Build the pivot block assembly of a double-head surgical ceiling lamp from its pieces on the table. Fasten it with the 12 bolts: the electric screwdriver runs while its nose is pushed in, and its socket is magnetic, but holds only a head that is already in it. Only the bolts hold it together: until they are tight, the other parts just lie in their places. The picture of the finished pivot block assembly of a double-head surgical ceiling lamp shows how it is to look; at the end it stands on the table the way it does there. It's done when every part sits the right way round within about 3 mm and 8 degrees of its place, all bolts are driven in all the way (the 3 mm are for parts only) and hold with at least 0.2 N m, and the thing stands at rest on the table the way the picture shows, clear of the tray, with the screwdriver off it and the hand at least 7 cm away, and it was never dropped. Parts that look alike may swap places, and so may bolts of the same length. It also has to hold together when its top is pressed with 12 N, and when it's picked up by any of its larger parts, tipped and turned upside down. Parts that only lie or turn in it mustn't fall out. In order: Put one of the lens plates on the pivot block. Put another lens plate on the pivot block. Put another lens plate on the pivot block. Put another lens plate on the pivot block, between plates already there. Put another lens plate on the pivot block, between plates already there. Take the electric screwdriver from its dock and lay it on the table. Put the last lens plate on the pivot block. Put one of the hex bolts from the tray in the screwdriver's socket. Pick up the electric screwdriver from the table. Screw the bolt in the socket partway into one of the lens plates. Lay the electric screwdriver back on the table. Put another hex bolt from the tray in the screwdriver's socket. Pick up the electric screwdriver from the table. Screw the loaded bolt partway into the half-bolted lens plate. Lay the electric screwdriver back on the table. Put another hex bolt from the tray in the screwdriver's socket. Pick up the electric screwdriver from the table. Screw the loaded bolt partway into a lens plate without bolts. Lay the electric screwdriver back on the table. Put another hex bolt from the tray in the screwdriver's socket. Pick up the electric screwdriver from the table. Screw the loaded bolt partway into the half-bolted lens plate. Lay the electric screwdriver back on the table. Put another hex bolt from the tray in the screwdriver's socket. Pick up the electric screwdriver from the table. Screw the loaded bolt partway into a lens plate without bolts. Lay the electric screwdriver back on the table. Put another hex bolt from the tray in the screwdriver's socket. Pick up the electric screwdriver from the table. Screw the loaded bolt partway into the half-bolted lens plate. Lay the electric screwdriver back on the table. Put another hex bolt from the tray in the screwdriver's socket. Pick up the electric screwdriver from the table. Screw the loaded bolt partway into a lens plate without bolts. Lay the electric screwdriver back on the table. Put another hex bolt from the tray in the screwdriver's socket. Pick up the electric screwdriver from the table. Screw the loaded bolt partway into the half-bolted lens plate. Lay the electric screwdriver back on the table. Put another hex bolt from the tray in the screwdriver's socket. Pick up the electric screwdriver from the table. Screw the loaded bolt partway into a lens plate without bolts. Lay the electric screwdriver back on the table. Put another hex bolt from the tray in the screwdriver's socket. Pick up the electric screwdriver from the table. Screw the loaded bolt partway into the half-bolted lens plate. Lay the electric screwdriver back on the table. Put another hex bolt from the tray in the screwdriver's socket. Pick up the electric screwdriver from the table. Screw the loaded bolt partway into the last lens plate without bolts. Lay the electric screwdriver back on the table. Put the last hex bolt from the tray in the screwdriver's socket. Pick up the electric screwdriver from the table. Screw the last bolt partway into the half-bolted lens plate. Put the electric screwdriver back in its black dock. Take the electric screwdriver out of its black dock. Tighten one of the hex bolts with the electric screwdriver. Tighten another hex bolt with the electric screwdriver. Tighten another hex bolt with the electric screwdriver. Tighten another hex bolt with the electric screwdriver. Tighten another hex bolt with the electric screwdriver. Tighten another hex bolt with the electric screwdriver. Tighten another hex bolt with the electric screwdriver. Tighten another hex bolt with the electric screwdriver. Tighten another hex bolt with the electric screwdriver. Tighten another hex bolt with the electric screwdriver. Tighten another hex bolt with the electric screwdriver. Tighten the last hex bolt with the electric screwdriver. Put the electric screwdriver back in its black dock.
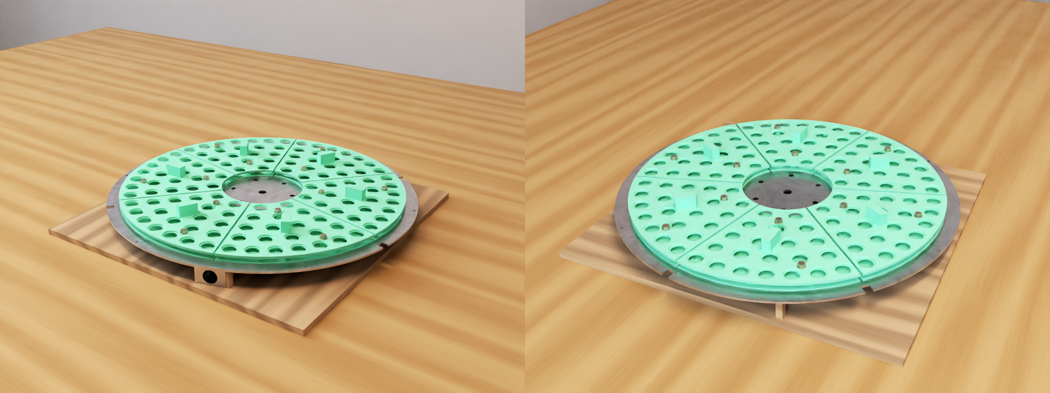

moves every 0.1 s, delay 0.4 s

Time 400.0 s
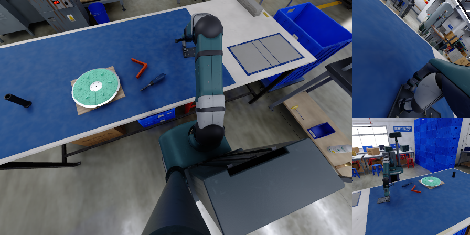C569 R517663459500600507494493600025t515518624i521554627m505561627e526566351

R504505492t500504499
R503505495t500504499i499491496
Ri499491496m500494497
Rt500503499i499491496m500494497
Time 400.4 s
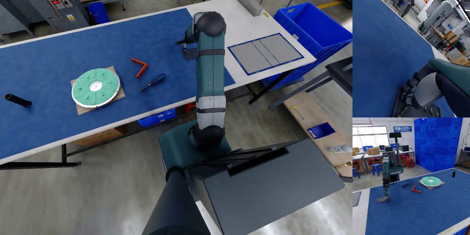C569 R518663454500600507495493600008t516530623i520549625m505558626e527562349

Rt500504499i499490496m500494497
Rt501505499
Ri499490495m500494497
Rt501506498i501489495m500494498
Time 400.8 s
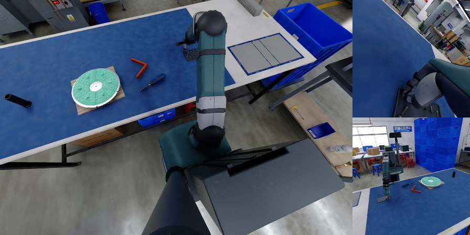C569 R518663453500600506495494600002t516534622i520547624m505556625e527562349

Rt501507498m500494498
Rt501508497i502489495m500495498
Rt502509497i502488494
Rt502510496i501487494m500494497
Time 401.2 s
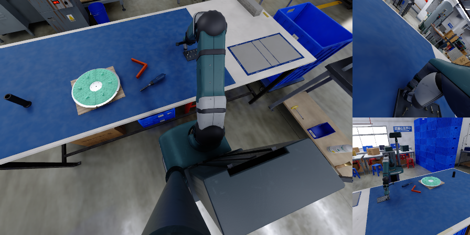C569 R518663453500600506495494600000t516535622i518546624m505555624e527562349

Rt502510496i501487493
Rt502511496i500487493
Rt502512495i498487493m500493496
Rt502513495
Ri499486492m500492496
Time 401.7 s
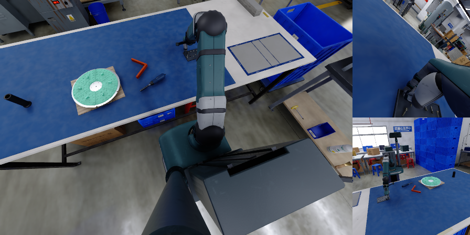C569 R518663453500600506495494600000t515536621i520544623m504554624e527562349

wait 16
R502501499
R501496501
R499493505i499486493
R497492510500499500500
R495495513t503518494i499487493m501493499
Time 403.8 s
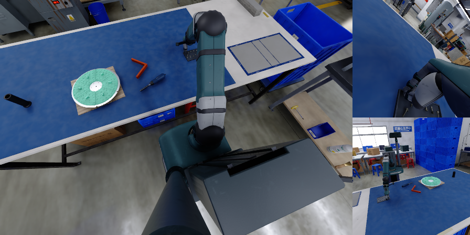C569 R518663453500600506495494600000t514537621i520544623m504554624e527562349

R494498512
R495498508t504518493
Rt504519493
hold
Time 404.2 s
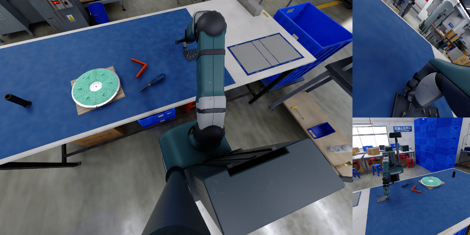C569 R517661455500600505495495600000t514537621i520544623m504547621e526563350

hold
hold
hold
Rt503518492
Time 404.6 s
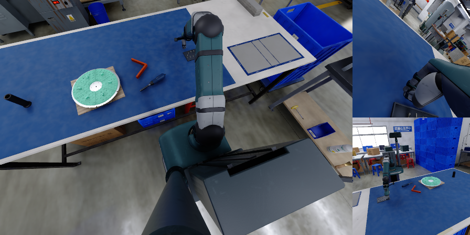C569 R516660459500600505494495600000t515538621i520545624m505544622e526565351

R500501500
hold
hold
hold
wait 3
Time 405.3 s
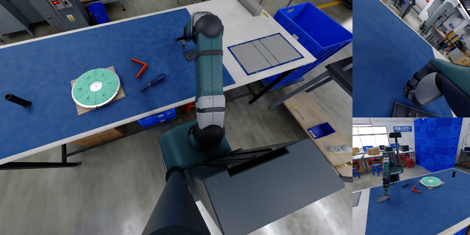C569 R516661459500600505494495600000t515539621i520546624m505545622e526565351

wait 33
R500500499503500500500
R501501498506500500500
R501501498507500500500
R501502498507500500500
R500503498507500501500
R500504498507500501500
R500506498
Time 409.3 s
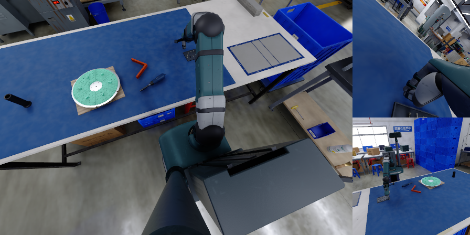C569 R516661458500599511494489599000t515539621i520546624m505545622e526564350

R501508499
hold
hold
R500500500
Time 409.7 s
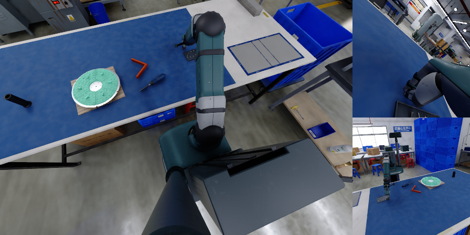C569 R516662458499598520494480598000t515539621i520546624m505545622e526563349

hold
R500500500500500500500
R500500500
R500501500
R500502500
R500503500
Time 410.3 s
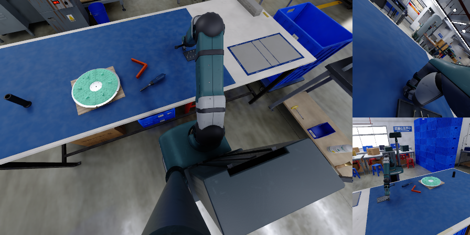C569 R516664458499598520494480598000t515539621i520546624m505545622e526564350

hold
R500500500
hold
hold
hold
